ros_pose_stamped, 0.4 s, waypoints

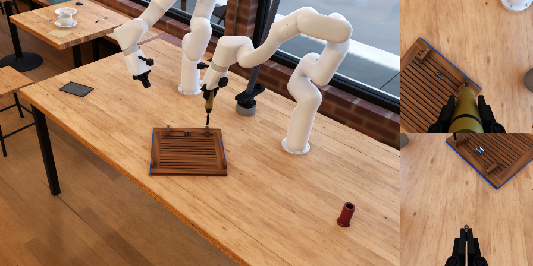R 343 -357 142, -5 56 -83, 100 9 0, 2. L 271 -18 209, -1 -25 -97, -100 8 -1, 33. Camera 1456 942 1137, -61 -52 -60, -68 73 6
right_pose: {position: {x: 0.3432, y: -0.3573, z: 0.1423}, orientation: {x: -0.647, y: -0.705, z: -0.197, w: 0.216}}
right_gripper: {position: 0.0019}
left_pose: {position: {x: 0.2710, y: -0.0183, z: 0.2093}, orientation: {x: 0.672, y: -0.729, z: 0.091, w: 0.091}}
left_gripper: {position: 0.0332}

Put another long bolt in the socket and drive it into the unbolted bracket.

right_pose: {position: {x: 0.3431, y: -0.3573, z: 0.1424}, orientation: {x: -0.647, y: -0.705, z: -0.197, w: 0.216}}
right_gripper: {position: 0.0000}
left_pose: {position: {x: 0.2723, y: -0.0176, z: 0.2233}, orientation: {x: 0.673, y: -0.729, z: 0.091, w: 0.091}}
left_gripper: {position: 0.0000}
